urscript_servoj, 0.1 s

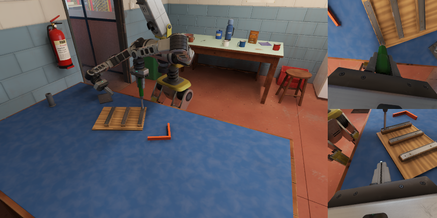R joints 41 49 -47 86 -64 88 -100, 404 -171 81, -30 77 -56, 87 47 17, 2. L joints 125 28 -113 123 -66 70 94, 321 80 201, 0 1 -100, 17 -99 -1, 28. Torso joints 359. Base. Camera 977 959 734, -59 -60 -55, -71 70 -1
servoj([0.7231, 0.8486, -0.8132, 1.4944, -1.1250, 1.5311, -1.7381]) # right
rq_move(251) # right
servoj([2.1777, 0.4970, -1.9805, 2.1547, -1.1603, 1.2254, 1.6475]) # left
rq_move(191) # left
set_torso([0.359])
set_base([0.000, 0.000, 0.0000])

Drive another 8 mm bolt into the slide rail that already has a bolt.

servoj([0.6330, 0.8234, -0.7592, 1.4662, -0.9756, 1.4521, -1.6712]) # right
rq_move(255) # right
servoj([2.1691, 0.4991, -1.9888, 2.1602, -1.1743, 1.2117, 1.6512]) # left
rq_move(255) # left
